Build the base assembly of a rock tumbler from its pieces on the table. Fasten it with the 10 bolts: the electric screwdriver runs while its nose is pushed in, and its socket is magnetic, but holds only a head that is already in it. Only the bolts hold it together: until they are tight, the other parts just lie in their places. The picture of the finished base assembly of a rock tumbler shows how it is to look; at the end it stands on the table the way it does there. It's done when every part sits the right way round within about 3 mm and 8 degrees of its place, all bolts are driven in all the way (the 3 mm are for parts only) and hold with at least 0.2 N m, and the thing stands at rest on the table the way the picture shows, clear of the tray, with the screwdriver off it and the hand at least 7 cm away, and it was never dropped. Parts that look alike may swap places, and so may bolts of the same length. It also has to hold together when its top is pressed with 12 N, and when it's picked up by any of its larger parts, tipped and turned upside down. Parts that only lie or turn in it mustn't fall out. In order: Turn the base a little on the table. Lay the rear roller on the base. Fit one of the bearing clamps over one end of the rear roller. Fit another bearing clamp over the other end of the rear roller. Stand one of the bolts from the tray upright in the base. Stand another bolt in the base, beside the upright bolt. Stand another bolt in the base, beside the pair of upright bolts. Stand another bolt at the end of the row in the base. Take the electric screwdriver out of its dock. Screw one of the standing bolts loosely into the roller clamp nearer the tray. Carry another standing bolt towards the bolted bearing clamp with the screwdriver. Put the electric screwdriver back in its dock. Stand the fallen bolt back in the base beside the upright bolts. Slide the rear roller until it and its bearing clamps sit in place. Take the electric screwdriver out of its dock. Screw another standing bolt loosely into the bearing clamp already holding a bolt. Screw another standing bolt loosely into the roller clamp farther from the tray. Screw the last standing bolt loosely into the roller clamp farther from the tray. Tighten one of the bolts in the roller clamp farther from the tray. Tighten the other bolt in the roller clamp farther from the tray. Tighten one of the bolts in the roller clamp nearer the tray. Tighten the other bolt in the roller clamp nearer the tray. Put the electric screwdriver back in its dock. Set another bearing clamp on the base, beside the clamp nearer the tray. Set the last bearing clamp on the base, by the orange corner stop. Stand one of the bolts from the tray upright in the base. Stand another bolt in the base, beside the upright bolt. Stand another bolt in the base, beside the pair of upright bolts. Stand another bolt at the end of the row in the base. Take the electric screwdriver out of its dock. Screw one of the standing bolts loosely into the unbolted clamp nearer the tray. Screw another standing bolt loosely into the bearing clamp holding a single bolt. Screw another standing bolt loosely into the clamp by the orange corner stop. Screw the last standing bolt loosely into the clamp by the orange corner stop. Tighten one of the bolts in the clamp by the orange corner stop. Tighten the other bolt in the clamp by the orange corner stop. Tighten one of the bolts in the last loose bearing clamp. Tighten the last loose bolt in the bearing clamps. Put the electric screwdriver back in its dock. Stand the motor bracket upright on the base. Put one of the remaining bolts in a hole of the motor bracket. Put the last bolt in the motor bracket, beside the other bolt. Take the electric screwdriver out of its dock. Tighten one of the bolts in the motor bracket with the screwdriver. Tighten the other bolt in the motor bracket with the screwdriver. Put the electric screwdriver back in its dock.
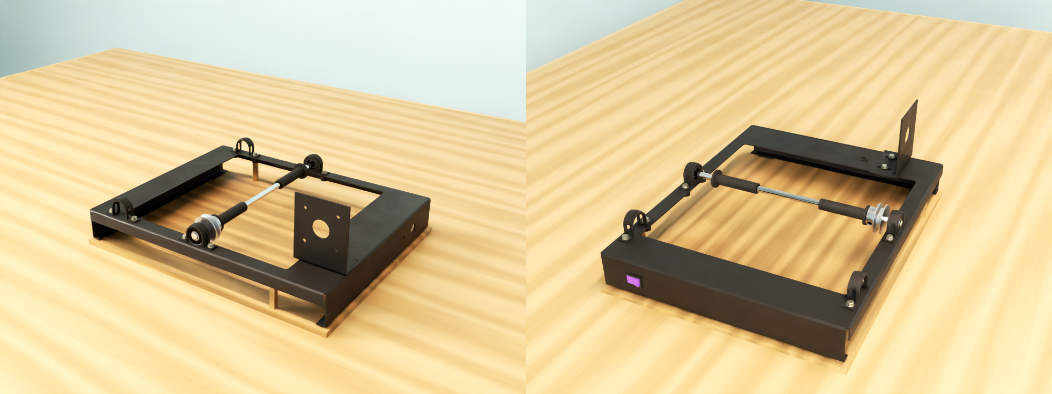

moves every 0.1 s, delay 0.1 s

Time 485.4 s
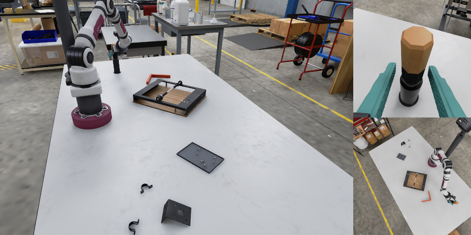C532 R398616632453556568582500557051

hold
R500500500
R500500500500500500460
R500500500500500500460
R500500500500500500460
R500500500500500500467
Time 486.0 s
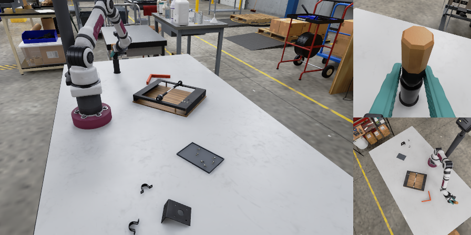C532 R399616632453556568582500557031

hold
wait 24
R499495500
R498486500
R498475500
R500466500
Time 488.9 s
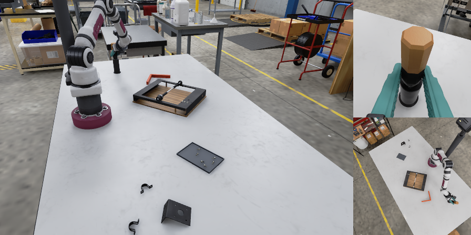C532 R398613632453556568582500557031

R501458499
R501454498
R504456495501498497500
R509463491503496493500
R515471486504494490500
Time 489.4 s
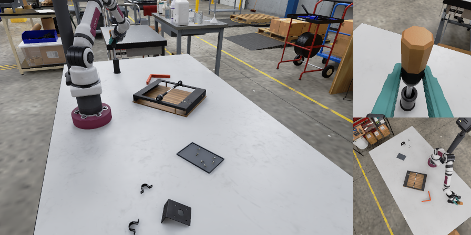C532 R399593631453557568582498558031

R518478482504492488500
R519483479504490485500
R520486479505490484500
R520488479504490484500
R520488478503490484500
